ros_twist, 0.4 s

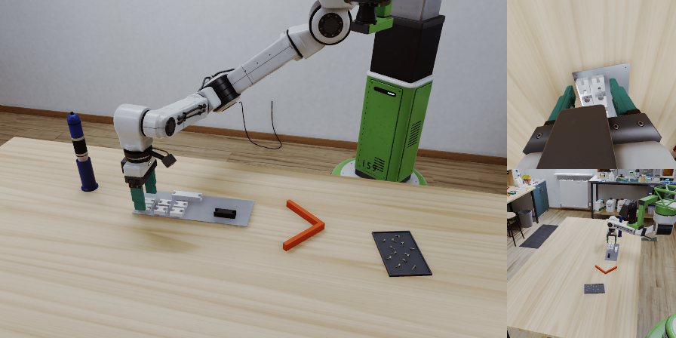R 894 -112 40, 0 0 -100, -78 -62 0, 66. Base. Camera 1304 795 721, -56 -64 -53, -75 66 0

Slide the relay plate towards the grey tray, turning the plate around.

twist: {linear: {x: 0.003, y: 0.003, z: -0.024}, angular: {x: 0.00, y: 0.00, z: 0.00}}
gripper: {position: 0.066}
cmd_vel: {linear: {x: 0.000, y: 0.000}, angular: {z: 0.000}}
